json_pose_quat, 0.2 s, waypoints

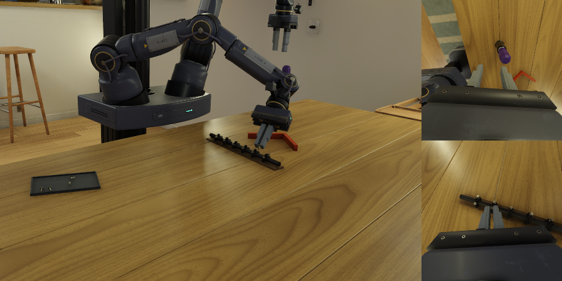R 603 -54 42, 18 -74 -65, -97 -26 2, 6. L 372 339 283, -1 -1 -100, 98 -18 -1, 38. Base. Camera 1264 -976 397, -65 70 -30, 72 69 5
{"right": {"position": [0.603, -0.054, 0.042], "rotation": [0.264, 0.721, -0.550, 0.329], "gripper": 0.006}, "left": {"position": [0.372, 0.339, 0.283], "rotation": [0.001, 0.768, 0.641, -0.006], "gripper": 0.038}, "base": [0.000, 0.000, 0.000]}

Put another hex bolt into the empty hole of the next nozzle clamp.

{"right": {"position": [0.605, -0.056, 0.038], "gripper": 0.000}, "left": {"rotation": [-0.003, 0.772, 0.636, -0.003]}, "base": [0.000, 0.001, 0.000]}
